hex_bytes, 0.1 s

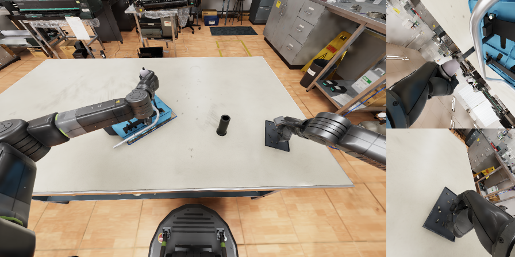R 370 472 304, 0 100 0, 32 0 95, 0, tips 18 36 106, 18 59 108, 6 44 74, -10 40 66, -22 39 59. L -232 333 512, -70 9 71, -71 -13 -69, 0, tips 36 -62 104, 20 -35 72, 5 -34 71, -9 -30 68, -21 -28 66. Base. Camera 1254, 0 81 59, 100 0 0

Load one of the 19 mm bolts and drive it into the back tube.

800800800800800800FFF800800800800800800800800800800800800800800800800800800800800800FFF800800800800800800800800800800800800800800800800800800
